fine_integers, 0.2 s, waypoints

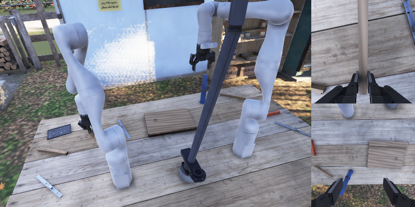R 404 -219 1131, 0 0 -100, 1 100 0, 85. L 380 468 844, 0 -1 -100, -19 -98 0, 17. Camera -545 268 1596, 81 -17 -56, -24 -97 -5
40392,-21881,113079,-213,-31401,-8,8532,38049,46761,84444,31225,-2982,53,1691

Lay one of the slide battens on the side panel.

40920,-21334,112823,-2018,-31045,-407,8532,38720,44853,85361,30839,-4615,525,14
